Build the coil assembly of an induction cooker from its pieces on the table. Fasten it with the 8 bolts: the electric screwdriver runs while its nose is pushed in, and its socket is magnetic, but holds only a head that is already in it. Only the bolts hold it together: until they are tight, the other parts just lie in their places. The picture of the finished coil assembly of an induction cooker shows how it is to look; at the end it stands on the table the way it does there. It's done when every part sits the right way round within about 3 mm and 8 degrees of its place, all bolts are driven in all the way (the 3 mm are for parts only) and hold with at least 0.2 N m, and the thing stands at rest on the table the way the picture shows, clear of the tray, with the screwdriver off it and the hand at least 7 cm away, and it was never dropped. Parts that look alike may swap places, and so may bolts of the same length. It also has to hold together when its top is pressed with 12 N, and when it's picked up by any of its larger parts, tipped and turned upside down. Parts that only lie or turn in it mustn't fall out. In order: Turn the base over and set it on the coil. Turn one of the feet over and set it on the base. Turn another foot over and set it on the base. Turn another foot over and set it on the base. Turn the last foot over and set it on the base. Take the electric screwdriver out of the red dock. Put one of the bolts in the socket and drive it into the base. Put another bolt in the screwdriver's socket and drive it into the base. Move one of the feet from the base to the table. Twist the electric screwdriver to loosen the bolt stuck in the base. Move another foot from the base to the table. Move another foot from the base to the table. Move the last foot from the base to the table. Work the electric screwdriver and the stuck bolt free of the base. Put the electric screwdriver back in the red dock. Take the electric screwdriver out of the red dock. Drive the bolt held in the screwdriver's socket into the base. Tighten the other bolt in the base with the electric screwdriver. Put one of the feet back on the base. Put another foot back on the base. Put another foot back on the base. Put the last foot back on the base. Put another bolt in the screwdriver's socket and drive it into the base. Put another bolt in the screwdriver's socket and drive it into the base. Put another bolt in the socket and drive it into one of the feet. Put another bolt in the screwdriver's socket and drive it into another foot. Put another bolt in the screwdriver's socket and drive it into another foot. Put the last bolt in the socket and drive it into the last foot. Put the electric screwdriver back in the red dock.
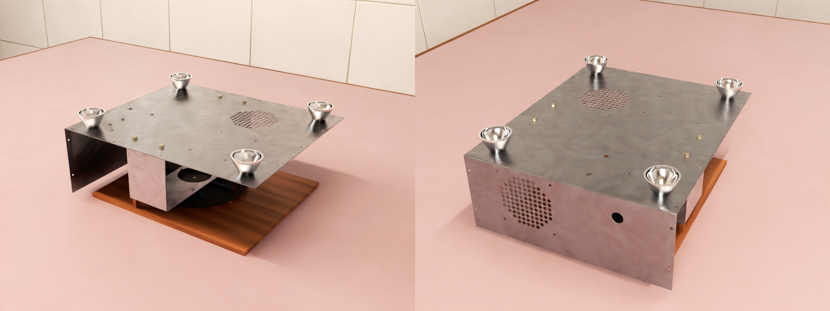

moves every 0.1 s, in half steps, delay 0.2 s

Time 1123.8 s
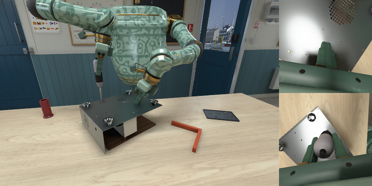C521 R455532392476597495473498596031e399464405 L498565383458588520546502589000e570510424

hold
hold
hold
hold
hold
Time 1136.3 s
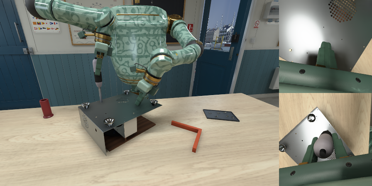C521 R455531391475597493473500596031e399464406 L498565382459589520546502589000e570509423

hold
hold
hold
hold
hold
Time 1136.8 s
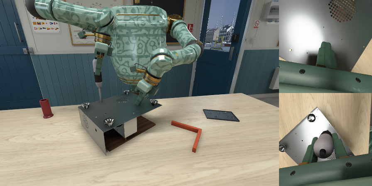C521 R455531391475597493473500596031e399464406 L498565382459589520546502589000e570509423

hold
hold
hold
hold
hold
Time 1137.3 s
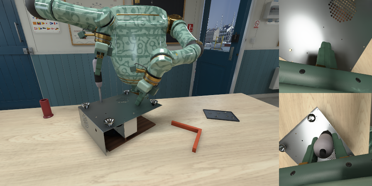C521 R455531391475597493473500596031e399464406 L498565382459589520546502589000e570509423

hold
hold
hold
hold
hold
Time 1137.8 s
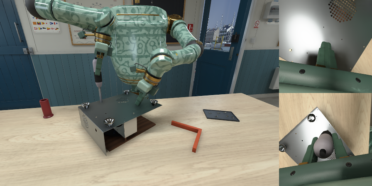C521 R455531391475597493473500596031e399464406 L498565382459589520546502589000e570509423

hold
hold
hold
hold
hold
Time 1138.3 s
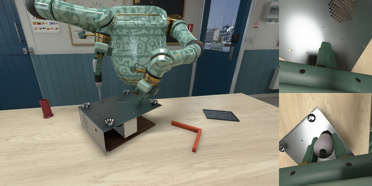C521 R455531391475597493473500596031e399464406 L498565382459589520546502589000e570509423

hold
hold
hold
hold
hold
hold
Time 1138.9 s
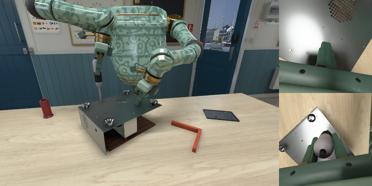C521 R455531391475597493473500596031e399464406 L498565382459589520546502589000e570509423

hold
hold
hold
hold
hold
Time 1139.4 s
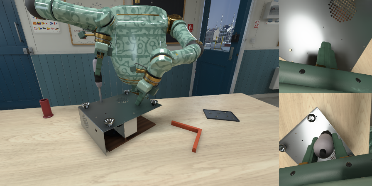C521 R455531391475597493473500596031e399464406 L498565382459589520546502589000e570509423

R502506496506500499500
hold
R504504495509498499500
hold
R504504495508500498500
